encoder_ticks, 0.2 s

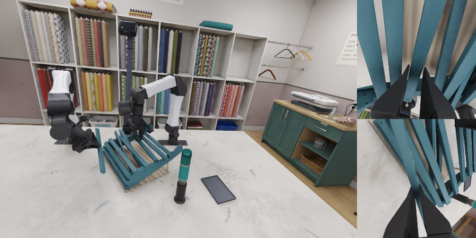R joints 20 13 96 65 52 9, 311 -90 131, -13 61 -78, -18 76 62, 10. L joints 63 -4 113 71 80 -91, 188 84 97, -15 -8 -99, 45 -89 0, 24. Camera 990 135 556, -91 18 -37, 15 98 11
2278,2193,3146,2784,2639,2151,10,2761,1998,3335,2861,2961,1016,24

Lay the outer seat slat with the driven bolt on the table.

2278,2193,3146,2784,2639,2151,0,2761,1998,3335,2861,2961,1016,8
